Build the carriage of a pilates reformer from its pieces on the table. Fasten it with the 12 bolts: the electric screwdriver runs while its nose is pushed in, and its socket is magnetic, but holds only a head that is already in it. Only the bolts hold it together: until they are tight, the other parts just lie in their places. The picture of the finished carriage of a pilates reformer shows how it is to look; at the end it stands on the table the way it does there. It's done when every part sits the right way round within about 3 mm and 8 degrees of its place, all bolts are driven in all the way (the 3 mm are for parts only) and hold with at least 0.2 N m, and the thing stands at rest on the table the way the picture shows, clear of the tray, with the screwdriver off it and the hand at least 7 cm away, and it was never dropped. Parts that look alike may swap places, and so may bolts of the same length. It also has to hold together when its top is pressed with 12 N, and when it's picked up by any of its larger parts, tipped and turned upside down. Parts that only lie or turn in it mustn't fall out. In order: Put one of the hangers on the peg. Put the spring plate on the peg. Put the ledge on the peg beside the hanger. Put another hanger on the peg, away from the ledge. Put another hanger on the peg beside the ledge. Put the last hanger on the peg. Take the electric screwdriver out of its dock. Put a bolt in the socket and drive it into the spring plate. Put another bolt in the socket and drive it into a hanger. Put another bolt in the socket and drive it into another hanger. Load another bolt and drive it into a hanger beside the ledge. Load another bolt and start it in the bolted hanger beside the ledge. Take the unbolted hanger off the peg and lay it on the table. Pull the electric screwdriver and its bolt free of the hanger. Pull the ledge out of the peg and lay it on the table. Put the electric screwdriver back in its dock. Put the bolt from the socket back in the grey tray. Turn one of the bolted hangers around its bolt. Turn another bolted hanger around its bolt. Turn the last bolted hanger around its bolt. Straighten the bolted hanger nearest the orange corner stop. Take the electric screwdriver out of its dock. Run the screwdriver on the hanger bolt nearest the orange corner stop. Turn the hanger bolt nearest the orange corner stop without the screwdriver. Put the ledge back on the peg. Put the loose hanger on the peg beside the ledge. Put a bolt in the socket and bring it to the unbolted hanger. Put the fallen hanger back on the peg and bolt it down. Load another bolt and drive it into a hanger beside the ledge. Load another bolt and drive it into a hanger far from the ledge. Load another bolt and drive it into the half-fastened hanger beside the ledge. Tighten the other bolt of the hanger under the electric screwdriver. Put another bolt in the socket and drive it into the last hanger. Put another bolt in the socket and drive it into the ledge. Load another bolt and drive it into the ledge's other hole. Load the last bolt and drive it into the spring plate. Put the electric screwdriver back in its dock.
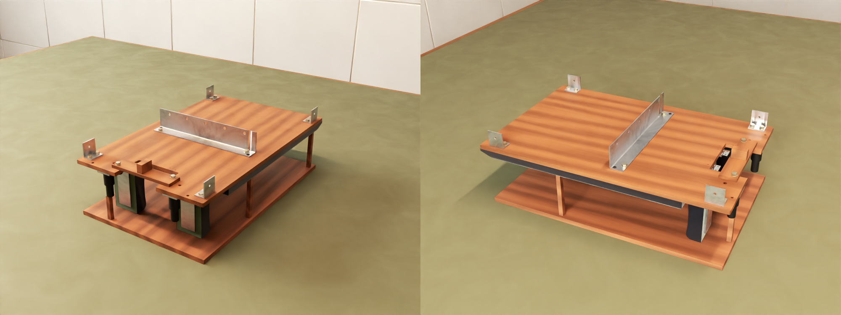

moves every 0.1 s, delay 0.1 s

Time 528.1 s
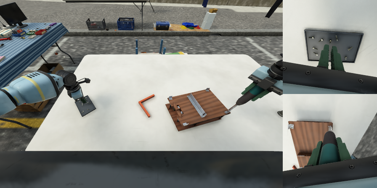C551 R626594325500600500550500413033e643552251 L405644353501600500550499413007e381563285

R500501500
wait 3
R500500500
hold
hold
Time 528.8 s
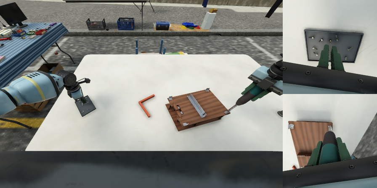C551 R626594325500600500550500413033e643552251 L405644353501600500549499413007e381563285

Re499508501
hold
hold
hold
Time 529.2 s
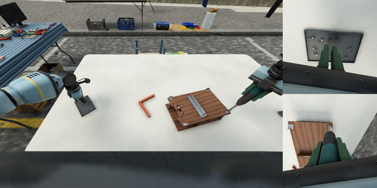C551 R628593318501600500550499413033e645553245 L407643347501600500549499413007e382562278

hold
R499499500
R499500500
hold
